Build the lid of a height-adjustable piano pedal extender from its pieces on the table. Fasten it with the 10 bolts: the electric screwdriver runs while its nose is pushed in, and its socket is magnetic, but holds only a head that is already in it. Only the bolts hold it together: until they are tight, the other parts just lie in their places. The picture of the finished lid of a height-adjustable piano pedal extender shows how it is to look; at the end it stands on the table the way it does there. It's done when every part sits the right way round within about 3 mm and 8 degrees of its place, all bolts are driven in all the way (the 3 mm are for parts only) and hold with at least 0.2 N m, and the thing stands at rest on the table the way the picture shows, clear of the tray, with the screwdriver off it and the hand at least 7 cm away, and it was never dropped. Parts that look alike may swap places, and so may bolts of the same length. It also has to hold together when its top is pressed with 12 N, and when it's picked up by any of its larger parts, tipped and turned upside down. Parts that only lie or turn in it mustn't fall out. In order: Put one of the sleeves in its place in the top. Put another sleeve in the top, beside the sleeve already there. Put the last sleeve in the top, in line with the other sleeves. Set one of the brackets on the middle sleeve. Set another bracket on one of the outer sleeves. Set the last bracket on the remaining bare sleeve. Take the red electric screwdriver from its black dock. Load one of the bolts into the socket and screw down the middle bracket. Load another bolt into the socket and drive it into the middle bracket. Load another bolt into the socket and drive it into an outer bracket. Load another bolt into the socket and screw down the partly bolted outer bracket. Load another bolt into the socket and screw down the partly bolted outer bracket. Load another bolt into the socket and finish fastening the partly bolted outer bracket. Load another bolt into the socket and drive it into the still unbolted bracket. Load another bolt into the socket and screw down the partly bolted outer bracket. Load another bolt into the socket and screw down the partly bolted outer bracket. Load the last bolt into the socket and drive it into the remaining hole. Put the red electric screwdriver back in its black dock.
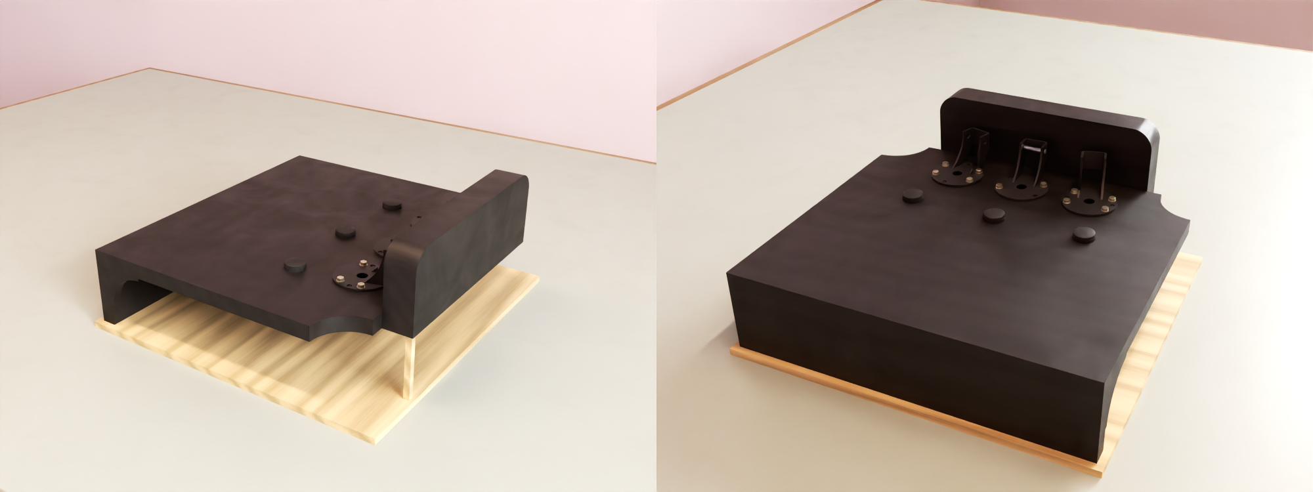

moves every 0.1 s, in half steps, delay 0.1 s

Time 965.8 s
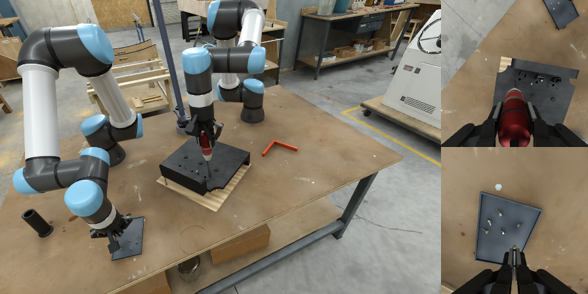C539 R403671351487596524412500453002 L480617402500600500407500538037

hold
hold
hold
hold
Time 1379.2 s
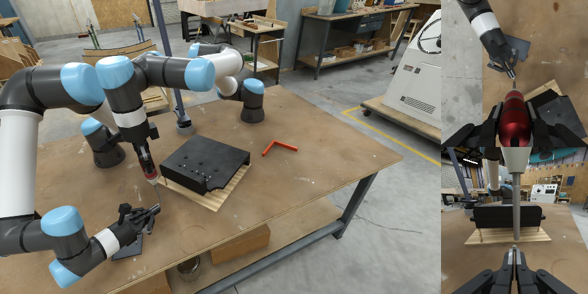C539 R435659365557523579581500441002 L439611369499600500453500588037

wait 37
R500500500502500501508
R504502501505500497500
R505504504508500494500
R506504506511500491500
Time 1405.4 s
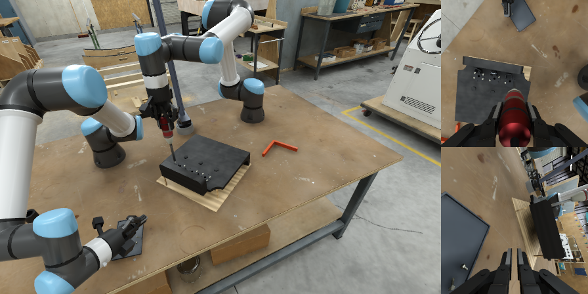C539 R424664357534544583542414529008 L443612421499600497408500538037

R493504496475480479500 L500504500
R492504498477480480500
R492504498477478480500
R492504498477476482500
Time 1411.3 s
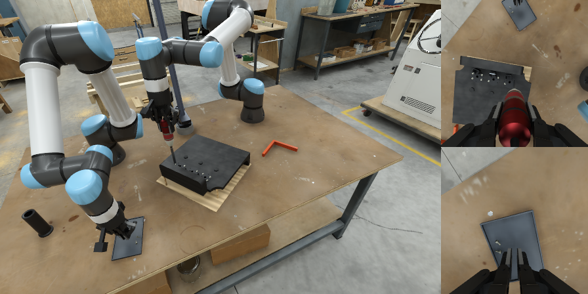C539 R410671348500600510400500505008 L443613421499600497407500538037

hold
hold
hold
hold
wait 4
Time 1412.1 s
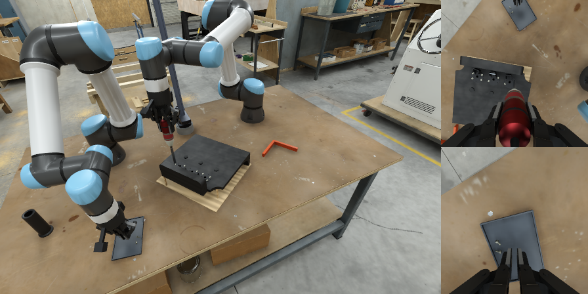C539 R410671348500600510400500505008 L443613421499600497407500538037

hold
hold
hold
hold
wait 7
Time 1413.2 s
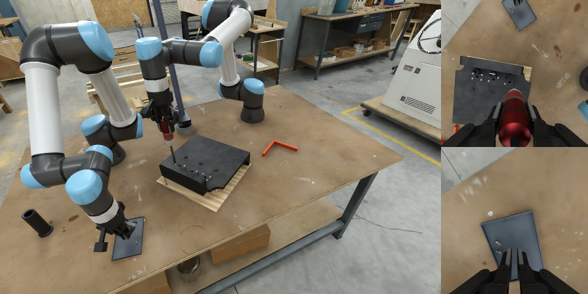C539 R410671348500600510400500505008 L443613421499600497407500538037

hold
hold
hold
hold
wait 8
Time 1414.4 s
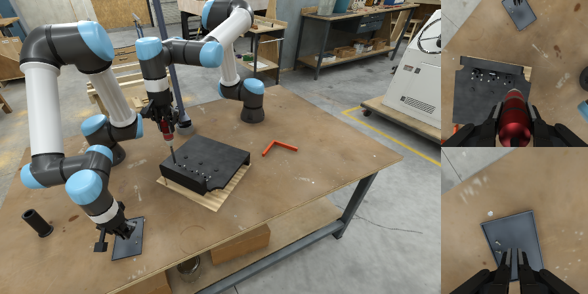C539 R410671348500600510400500505008 L443613421499600497407500538037

hold
hold
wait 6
L499500497
hold
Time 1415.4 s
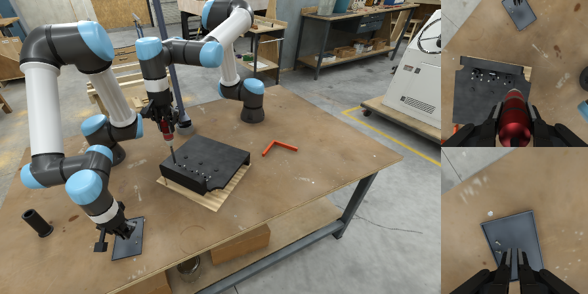C539 R410671348500600510400500505008 L443613421499600497407500538037

L499502497
hold
hold
L500500500
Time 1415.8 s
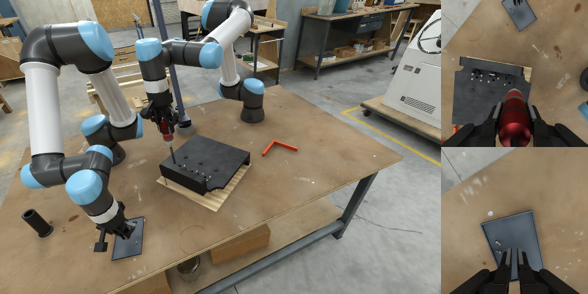C539 R410671348500600510400500505008 L442614420499600497407500538037

L500502500
L498504499
L498504499
hold
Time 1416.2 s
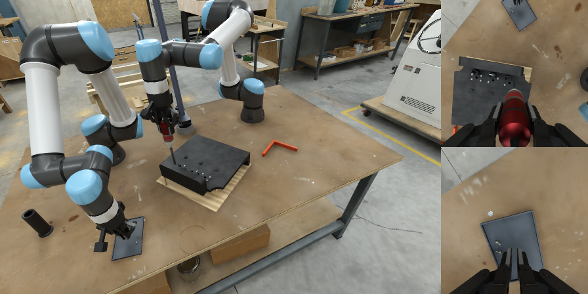C539 R410671348500600510400500505008 L442615420499600497407500538037

L500500500
hold
hold
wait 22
R500500500500500500503
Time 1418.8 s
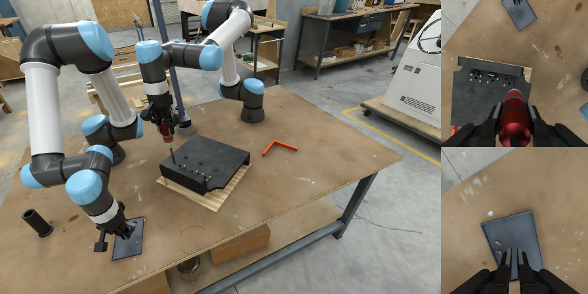C539 R410671348500600510400500505008 L442615420499600497407500538037

R500488500 L500500500
R497470501 L501502498
R499466502500510500500 L501504498
R503478503500524500500 L500504500
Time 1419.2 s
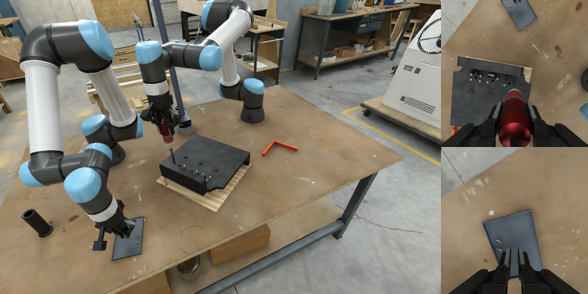C539 R409667348500600510400500506011 L442616420499600497407500538037

R505492504499534502500 L499506502
R503500503499538502500 L499508502
R503506503499538502500 L502510501
R503506503499538502500
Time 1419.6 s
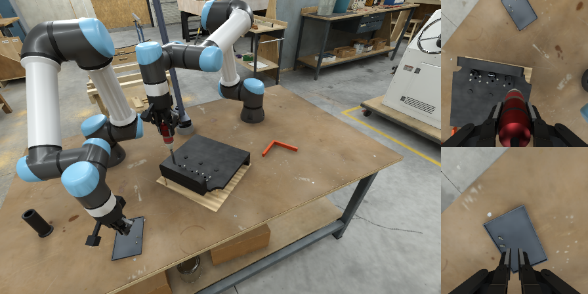C539 R410666349502600509405499531011 L442617420499600497407500538037

R503506503499538502500 L502506501
R504504501499538502500 L501506503
R506506502499538502500 L499506504
R505506504497538501500 L497506501
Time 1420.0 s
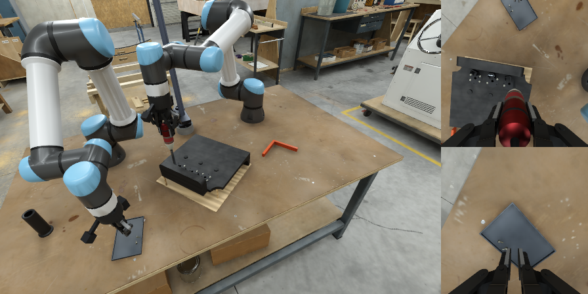C539 R411667349502600508418498557011 L442617420498600497407500538037

R505504504497538501500 L497508501
R503504503499536502500 L498508499
R504504501499536502500 L498508499
R504504501499538504500
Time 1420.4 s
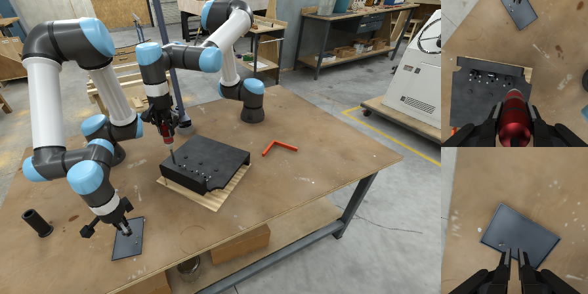C539 R412668350503600506437497578011 L442617420499600497407501538037

R504504501499538504500 L501506498
R503506503497538501500 L503506499
R503504503497538501500
R504502501499538502500
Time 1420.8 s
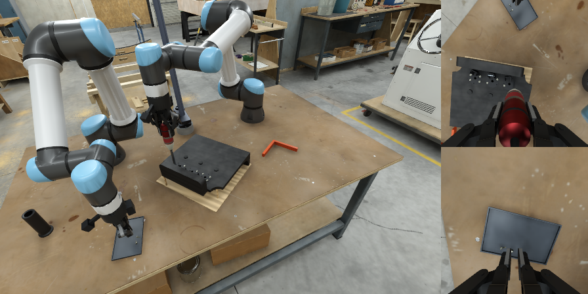C539 R413669350503600504462498593011 L442617420499600498407500538037

R504504501499538502500
R504504501499538502500
R503504503497538501500
R503504503497536501500
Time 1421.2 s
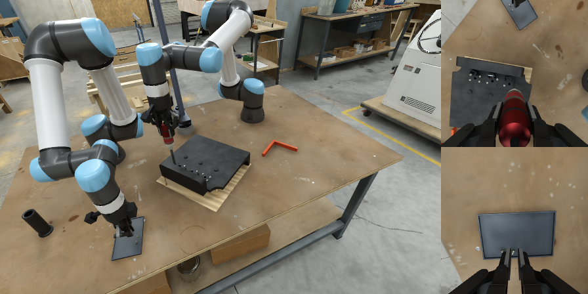C539 R414670351502600502490498599011 L442617420499600498407500538037

R503504503499538502500
R503506503499538502500
R504506501499534502500
R504504501499530502500
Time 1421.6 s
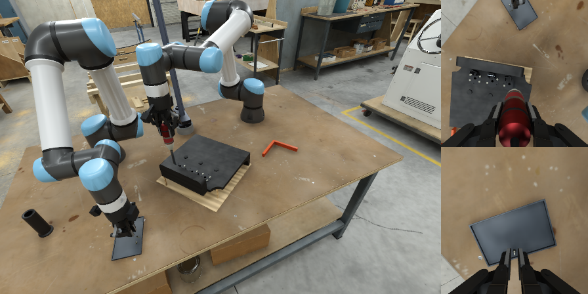C539 R414671351501600501518499598011 L442617420499600498407500538037

R502502501499524502500
R502502501497518501500
hold
R500500500500502500500
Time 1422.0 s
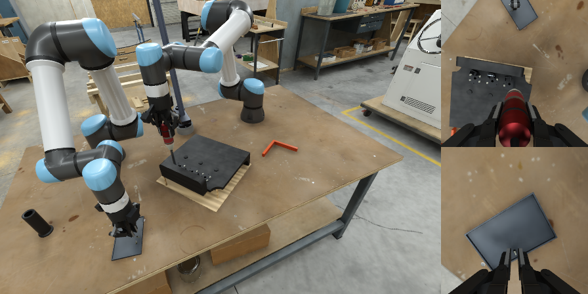C539 R415671351500600500535500594011 L442617420499600498407500538037

R500500500
hold
hold
hold
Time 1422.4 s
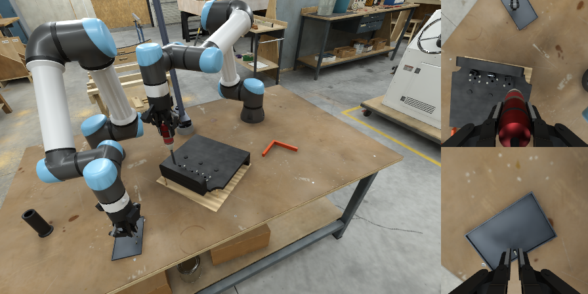C539 R415671351500600500535500594011 L442617420499600498407500538037

hold
hold
hold
hold
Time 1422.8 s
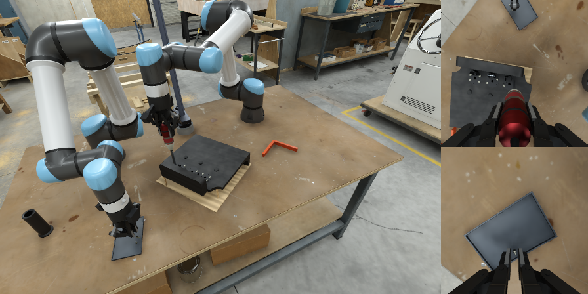C539 R415671351500600500535500594011 L442617420499600498407500538037

hold
hold
hold
hold
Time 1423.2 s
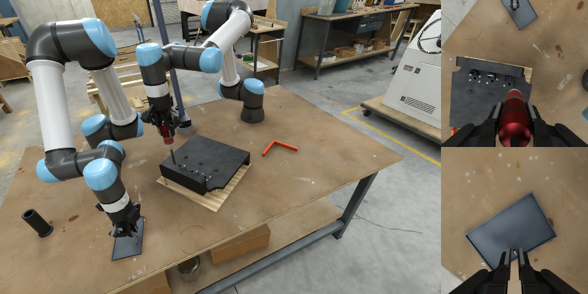C539 R415671351500600500534500594011 L442617420499600498407500538037

hold
hold
hold
hold
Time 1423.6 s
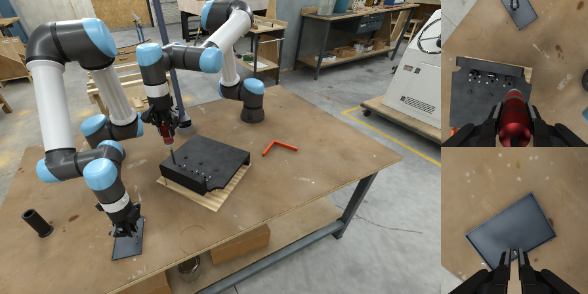C539 R415671351500600500534500594011 L442617420499600498407500538037

hold
hold
hold
hold
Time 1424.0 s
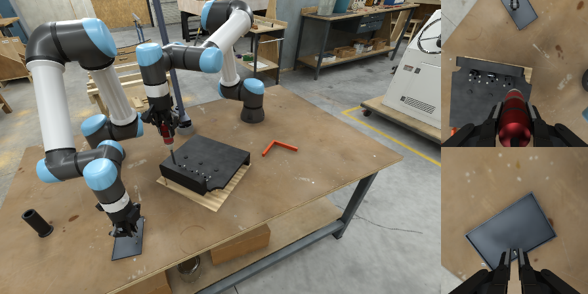C539 R415671351500600500534500594011 L442617420499600498407500538037

hold
hold
L500506500
L500508500
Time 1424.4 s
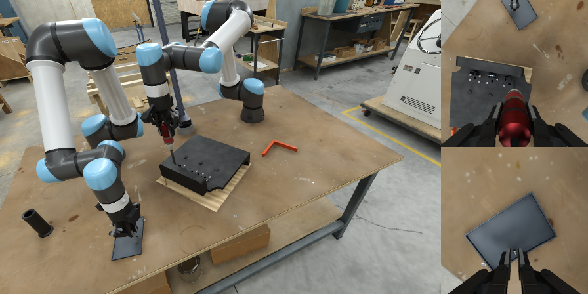C539 R415671351500600500534500594011 L442617420499600498407500538037

hold
L499508502
hold
hold
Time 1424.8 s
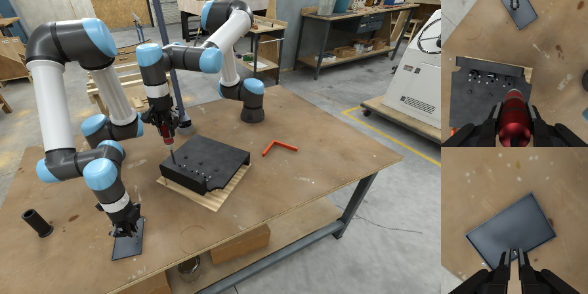C539 R415671351500600500534500594011 L442618420499600497407500538037

L500508500
hold
hold
L500508500
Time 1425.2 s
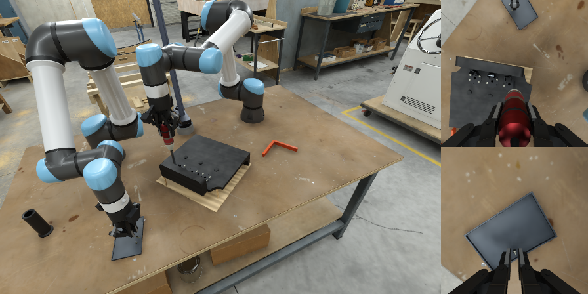C539 R415671351500600500534500594011 L442618420499600497407500538037

hold
hold
hold
hold
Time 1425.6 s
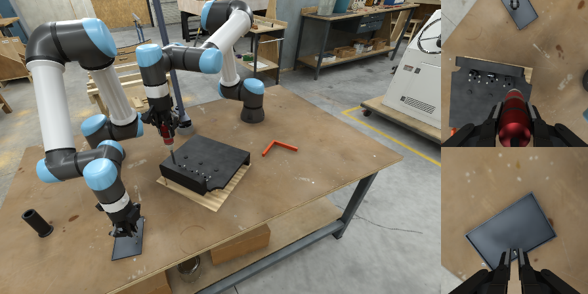C539 R415671351500600500534500594011 L442618420499600497407500537037

hold
hold
hold
hold
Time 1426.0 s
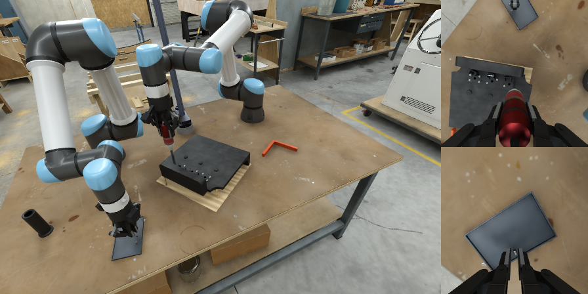C539 R415671351500600500534500594011 L442618420499600497407500538037

hold
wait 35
L500502500
L500496500
L499490502
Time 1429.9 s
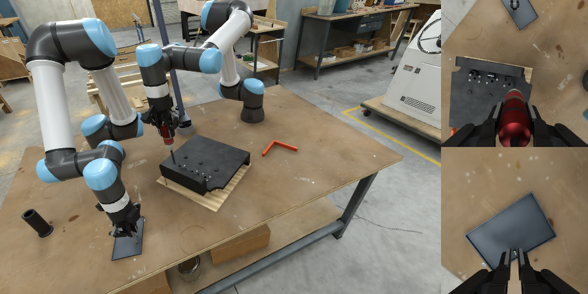C539 R415671351500600500534500594011 L442617420499600498407500538037

L499488502
L500486500
hold
hold
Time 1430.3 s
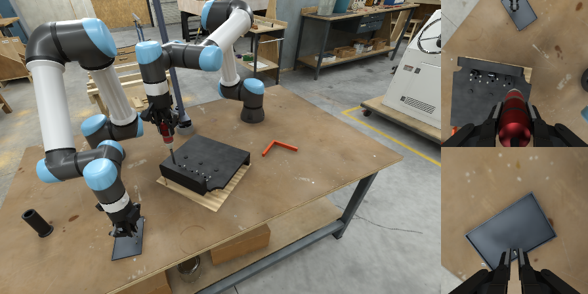C539 R415671351500600500534500594011 L442615420499600497407500538037

hold
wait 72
R500504500
R497510501
R497516501
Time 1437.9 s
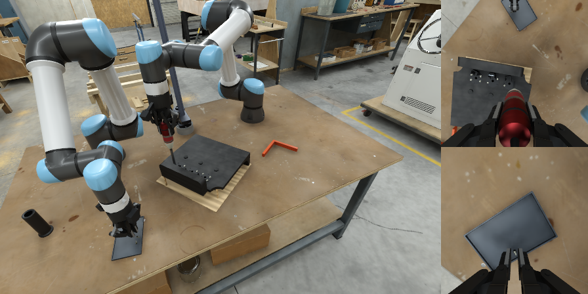C539 R415672352500600500534500594011 L442616420499600497407500538037

R498516499
R500514500
R501510503
R501508503
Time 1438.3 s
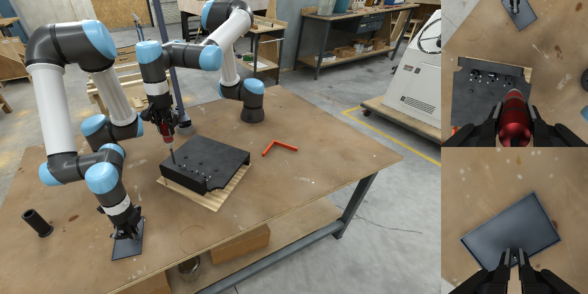C539 R415675352500600500535500594011 L442616420499600497407500538037

R500506500
R500506500
R500504500
R500502500
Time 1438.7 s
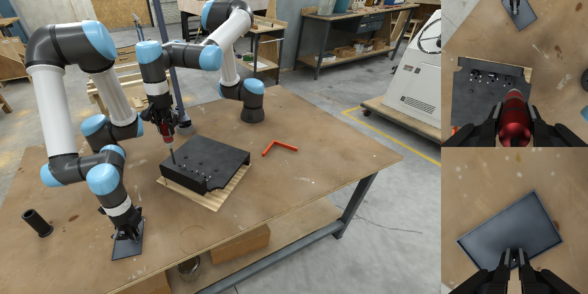C539 R415677352500600500534500594011 L442616420499600497407500538037

hold
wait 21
R500500500500500500496
hold
hold
